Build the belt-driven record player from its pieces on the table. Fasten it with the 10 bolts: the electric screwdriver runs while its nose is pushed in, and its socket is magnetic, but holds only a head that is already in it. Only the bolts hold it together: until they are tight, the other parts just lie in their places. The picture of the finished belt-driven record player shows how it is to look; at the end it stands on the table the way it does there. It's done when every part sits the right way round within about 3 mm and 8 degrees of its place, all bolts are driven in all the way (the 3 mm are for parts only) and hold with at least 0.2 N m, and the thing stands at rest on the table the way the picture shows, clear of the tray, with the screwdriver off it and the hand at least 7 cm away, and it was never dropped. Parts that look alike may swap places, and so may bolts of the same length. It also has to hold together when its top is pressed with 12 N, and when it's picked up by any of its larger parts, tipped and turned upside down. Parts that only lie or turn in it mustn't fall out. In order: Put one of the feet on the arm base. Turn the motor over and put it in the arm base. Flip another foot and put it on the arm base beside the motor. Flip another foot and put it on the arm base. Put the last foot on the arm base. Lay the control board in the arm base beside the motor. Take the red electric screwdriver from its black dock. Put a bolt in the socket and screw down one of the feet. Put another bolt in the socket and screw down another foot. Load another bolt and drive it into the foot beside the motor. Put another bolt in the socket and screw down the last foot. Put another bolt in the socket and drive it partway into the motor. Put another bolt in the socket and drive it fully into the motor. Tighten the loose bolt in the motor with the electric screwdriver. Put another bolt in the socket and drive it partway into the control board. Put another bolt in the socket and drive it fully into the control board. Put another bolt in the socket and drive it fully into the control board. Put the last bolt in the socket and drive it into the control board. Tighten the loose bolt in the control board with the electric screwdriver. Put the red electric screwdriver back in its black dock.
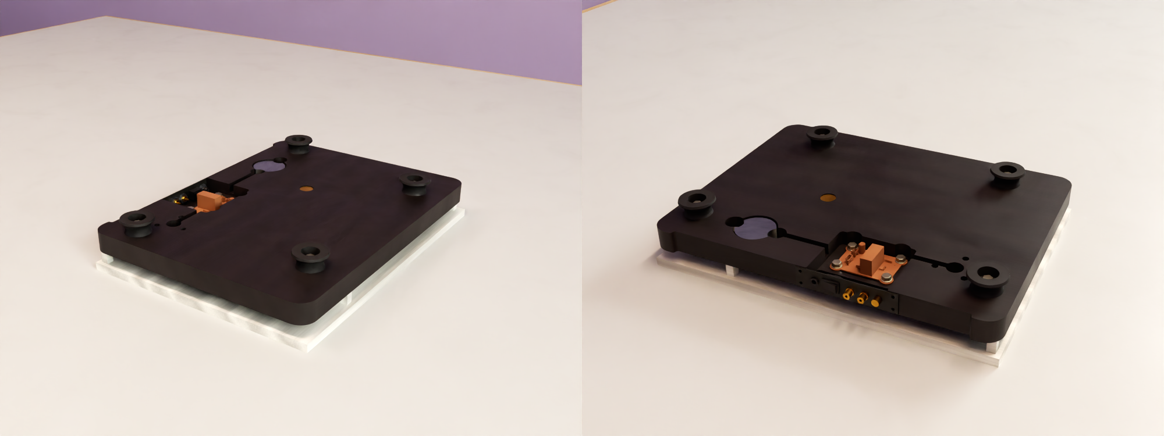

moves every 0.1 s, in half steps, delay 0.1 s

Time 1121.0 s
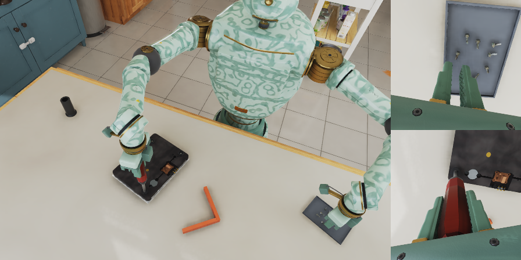C551 R466684358500600500522500598030e467636431 L623721333499600500582500557012e670656387

hold
R500510500
hold
hold
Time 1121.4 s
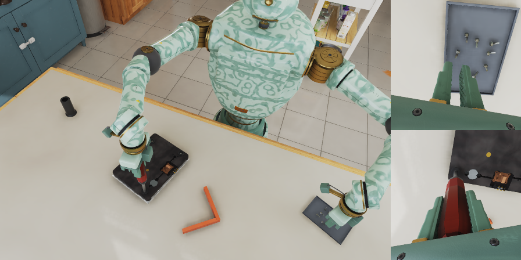C551 R466684358500600500522500598030e467636430 L623721333499600500582500557012e670656387

hold
hold
hold
hold
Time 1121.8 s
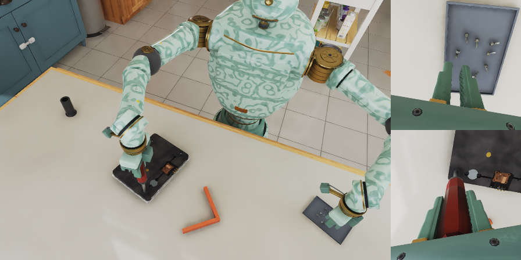C551 R466685358500600500522500598030e467636430 L623721333499600500582500557012e670656387

hold
hold
R501510502
hold
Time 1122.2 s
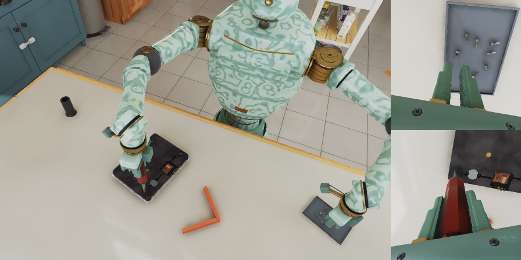C551 R466685358500600500521500598030e467636431 L623721333499600500582500557012e670656387

hold
hold
hold
hold
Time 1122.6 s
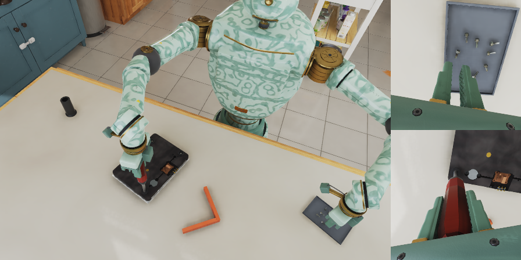C551 R466685358500600500522500598030e467636431 L623721333499600500582500557012e670656387

hold
hold
hold
hold
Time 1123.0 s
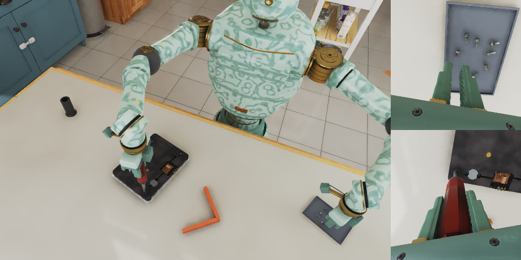C551 R466685358500600500522500598030e467636431 L623721333499600500582500557012e670656387

hold
hold
hold
hold
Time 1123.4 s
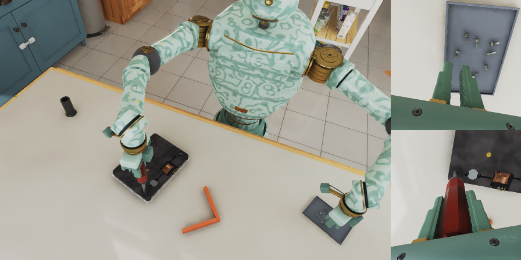C551 R466685358500600500522500598030e467636431 L623721333499600500582500557012e670656387

hold
hold
L500500504500496500500
L501498508500490500500
